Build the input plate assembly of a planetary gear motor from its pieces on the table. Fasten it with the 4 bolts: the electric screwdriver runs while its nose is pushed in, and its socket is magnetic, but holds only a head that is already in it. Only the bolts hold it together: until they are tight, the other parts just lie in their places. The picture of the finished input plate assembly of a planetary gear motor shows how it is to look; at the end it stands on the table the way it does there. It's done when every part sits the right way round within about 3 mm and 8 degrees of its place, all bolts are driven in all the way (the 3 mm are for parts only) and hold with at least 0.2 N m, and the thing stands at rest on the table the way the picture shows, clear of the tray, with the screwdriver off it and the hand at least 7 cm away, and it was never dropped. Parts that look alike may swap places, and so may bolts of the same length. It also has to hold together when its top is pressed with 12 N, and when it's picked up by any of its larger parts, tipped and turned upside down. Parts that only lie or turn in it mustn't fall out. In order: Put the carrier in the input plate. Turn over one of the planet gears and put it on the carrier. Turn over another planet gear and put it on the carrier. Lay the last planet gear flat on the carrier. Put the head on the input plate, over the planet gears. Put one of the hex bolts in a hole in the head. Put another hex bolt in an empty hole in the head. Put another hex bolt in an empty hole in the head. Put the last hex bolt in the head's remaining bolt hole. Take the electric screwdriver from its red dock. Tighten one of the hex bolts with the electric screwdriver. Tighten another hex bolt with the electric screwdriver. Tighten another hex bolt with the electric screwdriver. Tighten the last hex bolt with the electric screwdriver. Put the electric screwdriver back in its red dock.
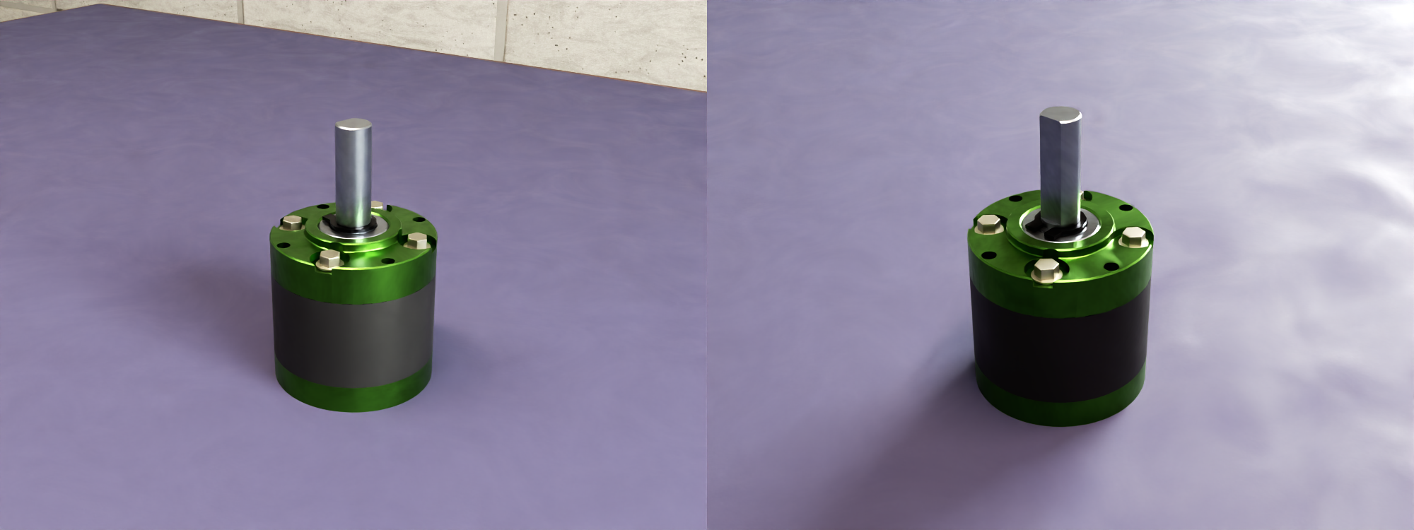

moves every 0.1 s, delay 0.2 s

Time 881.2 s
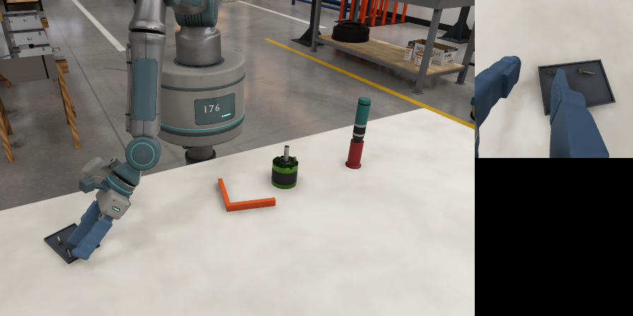C530 R412651414440570463457510589045e458523485

R500489501
hold
hold
hold
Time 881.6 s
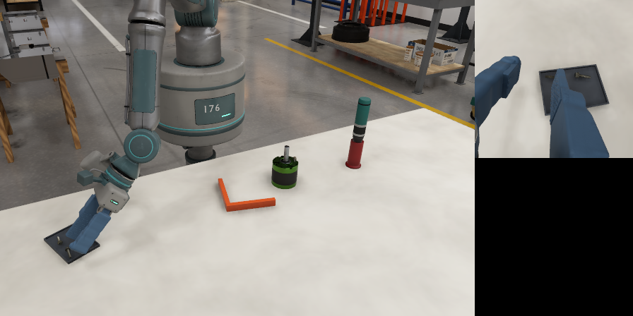C530 R412647414440571463457511589045e458519486

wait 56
R501496501
R501492501
R501487501
R500483502
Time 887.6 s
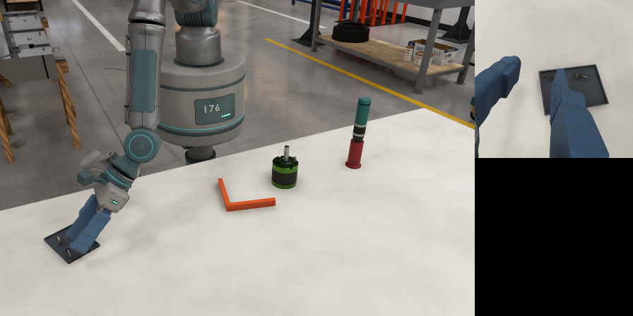C530 R412646414440570463457510590045e458519486

R500482501
hold
R500495501
hold
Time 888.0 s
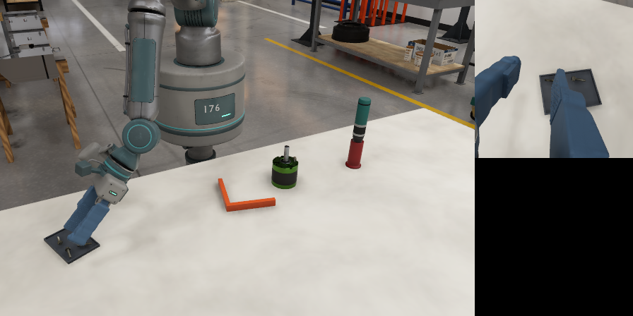C530 R412641414440570462457511589045e458514488

hold
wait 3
B500498500
B500490500
B500477500
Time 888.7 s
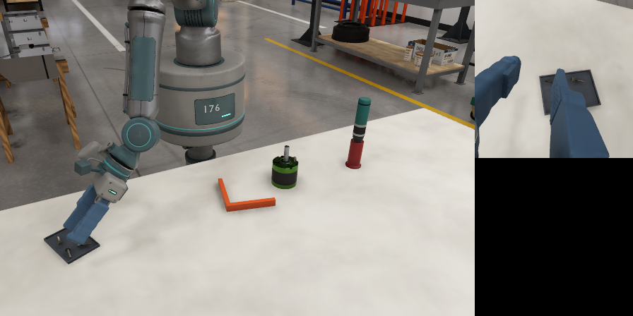C530 R412640414440571463457510590045e458514488

B500462500
B500451500
B500442500
B500436500
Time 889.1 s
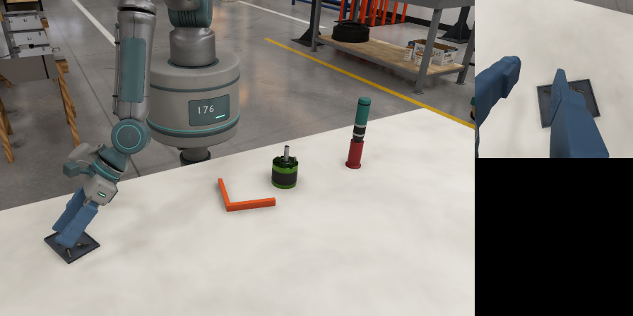C530 R405640410440570463457510590045e451514484

B500434500
B500436500
B500441500
B500448500
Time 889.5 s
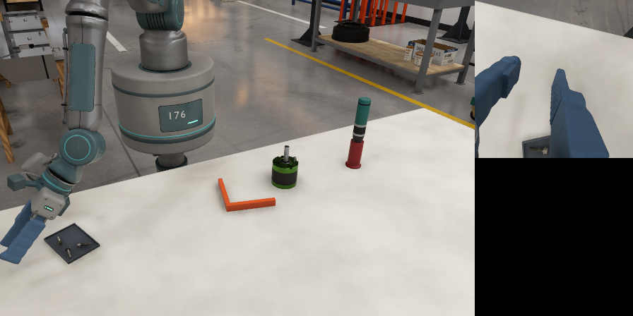C530 R382641399440571463457510590045e429514473

B500459500
B500473500
B500487500
hold
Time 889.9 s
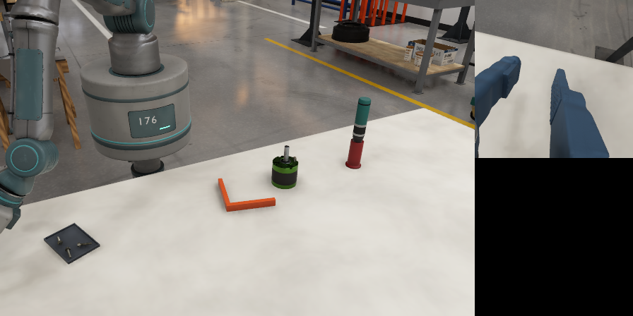C530 R363641389440571463457510589045e410514463

hold
hold
hold
hold
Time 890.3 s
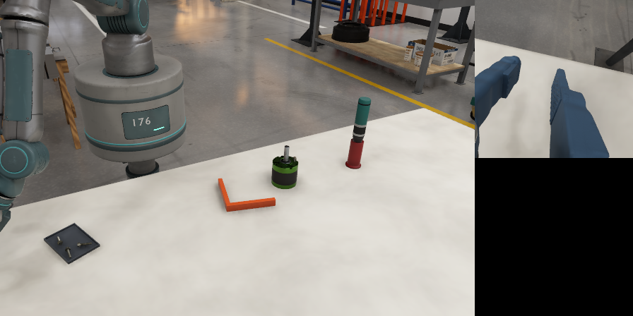C530 R361640388440570462457510589045e407513462

hold
hold
hold
hold
hold
